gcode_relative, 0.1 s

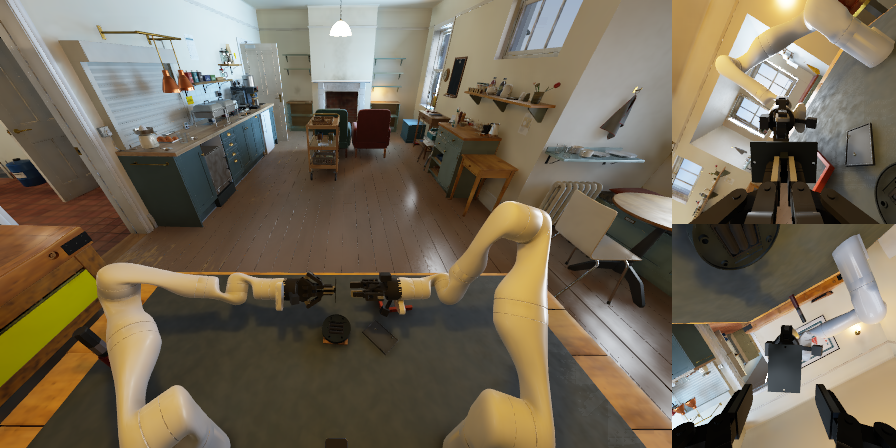R 431 -66 215, 1 100 -3, -88 2 47, 65. L 429 33 213, 0 -100 -2, -50 1 -86, 7. Camera -72 0 843, 82 0 -58, 0 -100 0

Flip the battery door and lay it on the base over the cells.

T1 G91 G1 X0.0 Y-12.7 Z-2.2 A-4.1 B-4.1 C0.6 S64.8
T2 G91 G1 X-2.1 Y1.1 Z-5.7 A4.9 B-1.6 C-0.7 S0.0
